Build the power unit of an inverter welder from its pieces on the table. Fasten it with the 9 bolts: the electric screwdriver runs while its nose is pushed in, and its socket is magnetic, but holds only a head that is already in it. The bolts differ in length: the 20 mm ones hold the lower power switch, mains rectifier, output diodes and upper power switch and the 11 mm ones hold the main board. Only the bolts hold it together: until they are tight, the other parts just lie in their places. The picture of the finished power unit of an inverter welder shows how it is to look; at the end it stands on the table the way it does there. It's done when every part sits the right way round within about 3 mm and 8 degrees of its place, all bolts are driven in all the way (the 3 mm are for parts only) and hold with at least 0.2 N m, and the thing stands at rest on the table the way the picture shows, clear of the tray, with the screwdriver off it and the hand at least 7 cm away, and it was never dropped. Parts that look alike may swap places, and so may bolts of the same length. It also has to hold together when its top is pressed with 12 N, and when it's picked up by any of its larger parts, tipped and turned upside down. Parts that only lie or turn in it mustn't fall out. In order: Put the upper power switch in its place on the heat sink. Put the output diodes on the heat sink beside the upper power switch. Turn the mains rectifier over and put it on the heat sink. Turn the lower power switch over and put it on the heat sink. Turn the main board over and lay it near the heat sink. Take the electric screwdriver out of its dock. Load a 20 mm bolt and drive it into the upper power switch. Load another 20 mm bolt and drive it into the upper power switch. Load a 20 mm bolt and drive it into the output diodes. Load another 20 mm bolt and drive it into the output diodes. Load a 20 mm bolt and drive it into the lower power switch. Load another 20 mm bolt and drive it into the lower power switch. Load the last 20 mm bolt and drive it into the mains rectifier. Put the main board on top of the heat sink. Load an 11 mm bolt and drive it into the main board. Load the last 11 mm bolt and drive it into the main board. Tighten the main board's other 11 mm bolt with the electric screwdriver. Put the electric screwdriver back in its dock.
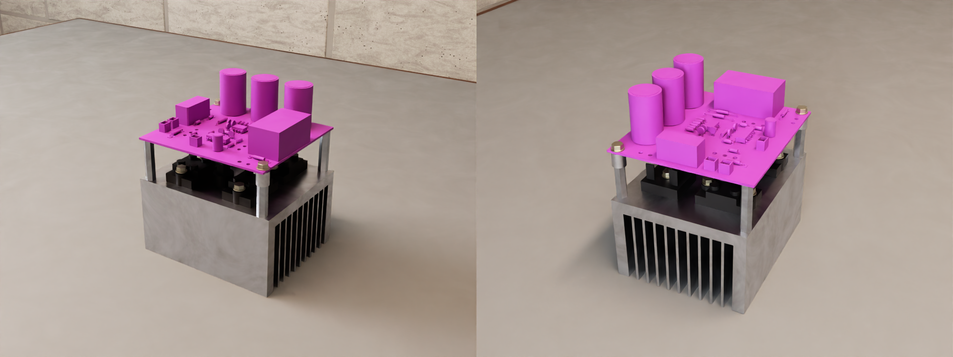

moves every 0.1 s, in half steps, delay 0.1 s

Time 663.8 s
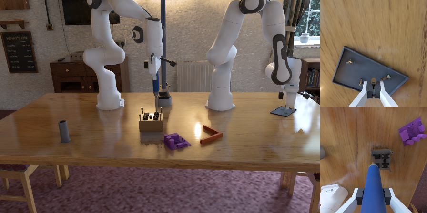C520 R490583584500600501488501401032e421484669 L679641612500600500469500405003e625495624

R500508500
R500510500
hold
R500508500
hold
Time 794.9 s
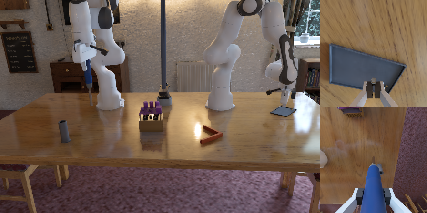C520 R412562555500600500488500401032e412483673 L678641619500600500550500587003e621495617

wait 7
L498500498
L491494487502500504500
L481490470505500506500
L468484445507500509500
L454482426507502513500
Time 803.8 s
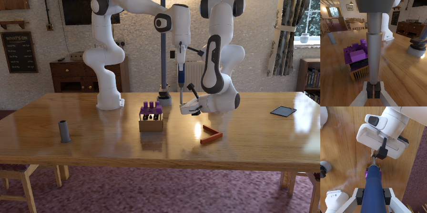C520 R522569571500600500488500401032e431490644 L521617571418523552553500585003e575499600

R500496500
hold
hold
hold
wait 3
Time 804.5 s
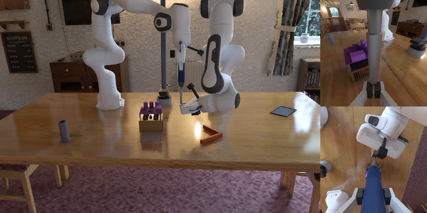C520 R522569571500600500488500401032e431490644 L521616571418523552553500585003e575499600

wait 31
L500500500500500500514
L500500500500500500510
hold
hold
hold
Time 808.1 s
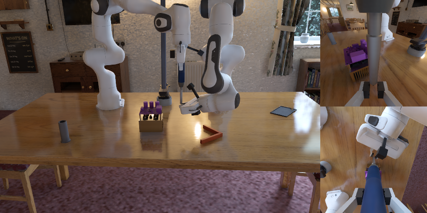C520 R522569571500600500488500401032e431490644 L521616571418523552553500585013e575499600

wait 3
L502500500
L513496493
R500494500 L532494483502498498500
R498484500 L560498472505496489500
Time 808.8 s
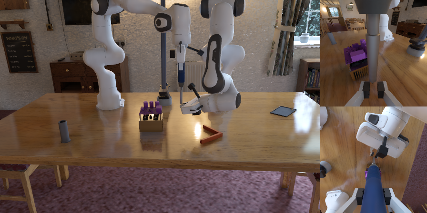C520 R522568571500600500488500401032e431490644 L526616569417524551552498585013e577499600

R494470503 L583504468510494479496
R477458508500500498500 L599506464515492470500
R453456515 L605508461517490468500
R428468521500500498500 L605512461517490466500
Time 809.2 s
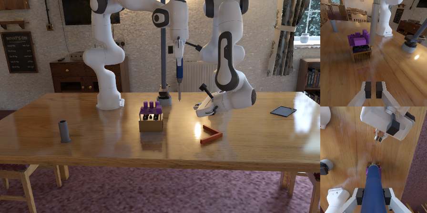C520 R515561573502600500488500401032e428487650 L547617561420535549544479587008e582498601

R412486529 L605512461517488466500
R405498532 L603512462515486466500
R403500532 L605512463515486466500
R403498532 L605512463515484466500e509508487
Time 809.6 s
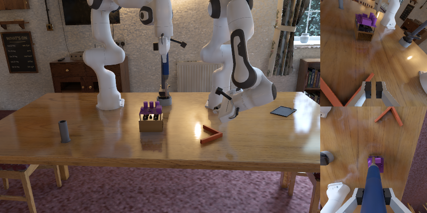C520 R498560579502600500488500401032e421484669 L566619554425547547530461587008e587499599

R403498532 L605512461515482468500
R403498534e476508585 L605512461513482469500
R407500533 L605512463513482469500
R424518526 L605510465513480467500
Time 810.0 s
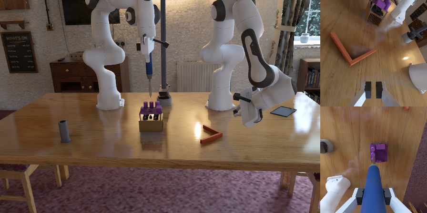C520 R477560586502600500488500401032e415485687 L589621546431559542508448585008e589501596

R443540518 L608512471513478467500
R471552511 L610512479511476467500
R490550503 L611514489511474465500
R500538500 L611514505511470465500
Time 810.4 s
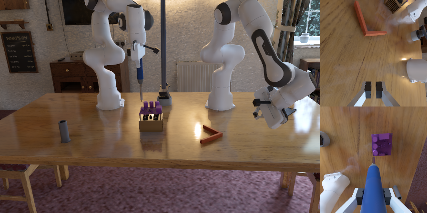C520 R470570588502600500488500401032e414486690 L612624542440571537479442578008e592504593

R500524500 L608514519511470465500
R500510500 L604514536509468465500
L595514549507468465500
L589514564505466467500
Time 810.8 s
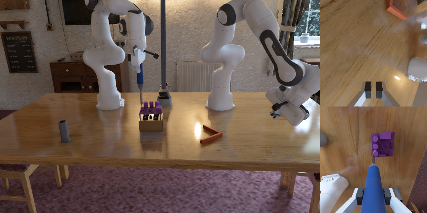C520 R470574588502600500488500401032e414486688 L637627550453584528444447563008e595503594

L580512572505468469500
L573512583505468471500e500482522
L567512586503470474500
L563514590501470474500
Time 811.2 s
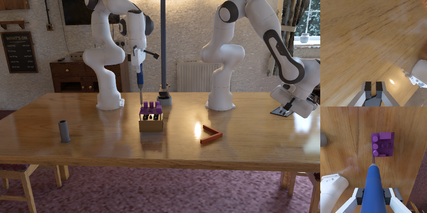C520 R470574588502600500488500401032e414486688 L652630567465591521421459546008e596499599

L561512592501470474500
L560512595500468476500
L560514595500468478500
L561514592498468478500
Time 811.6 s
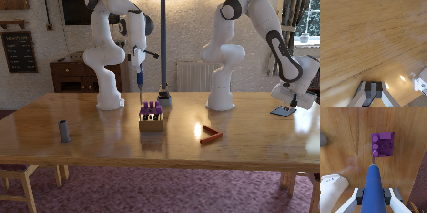C520 R470574588502600500488500401032e414486688 L664632585475596514408472528008e599497603

L561514590498468478500
L561516592496468478500
L562520594496468480500
L559522591494468480500
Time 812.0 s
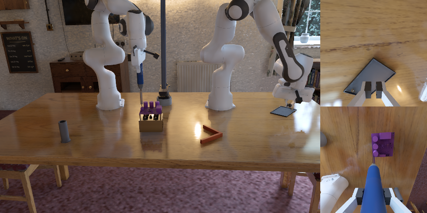C520 R470574588502600500488500401032e414486688 L677635604487599507401487505008e606498603

L556522583494468482500
L549520569494472484500
L540518556495478488500
L526512540495486492500
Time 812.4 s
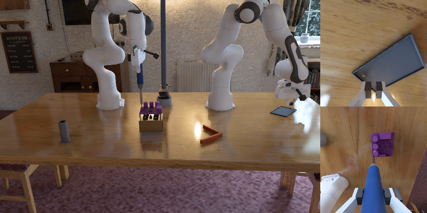C520 R470574588502600500488500401032e414486688 L687639619497600501401498485008e616502603

L517508524497490494500
L509504509
L502502504
hold
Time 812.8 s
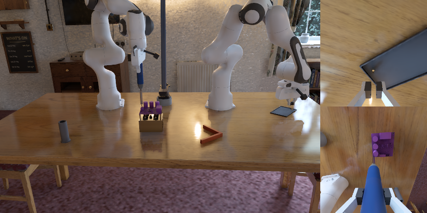C520 R470574588502600500488500401032e414486688 L690641623500600500402500481008e619503603

hold
hold
hold
L500500500
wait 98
L500500500500500500504
hold
hold
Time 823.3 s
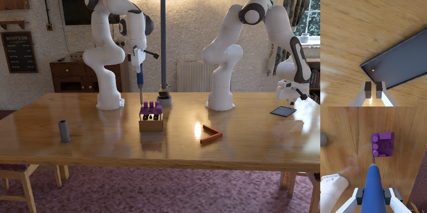C520 R470574588502600500488500401032e414486688 L690640622500600500402500481012e619503603

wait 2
L501504494500496500500
L503510486500492500500
L502516484500490500500
L501518488500492500500
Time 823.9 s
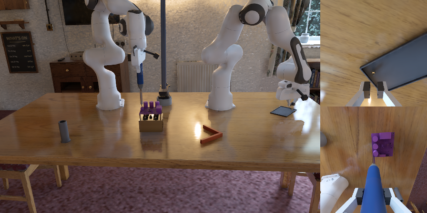C520 R470574588502600500488500401032e414486688 L690642621500600500403500477012e620505601

L501516494500494500500
L502512498500498500500
L500508500
L500506500
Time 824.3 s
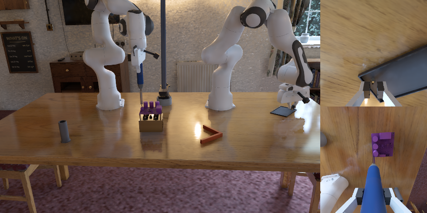C520 R470574588502600500488500401032e414486688 L690645619500600500404500474012e621507599

L500506500
L500506500
L500504500
hold
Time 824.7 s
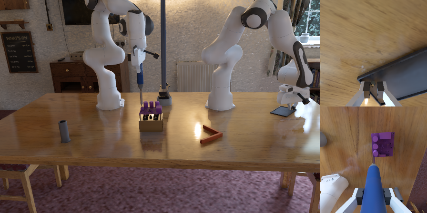C520 R470574588502600500488500401032e414486688 L690646619500600500403500474012e622508598

hold
L500500500500500500488
hold
hold
hold
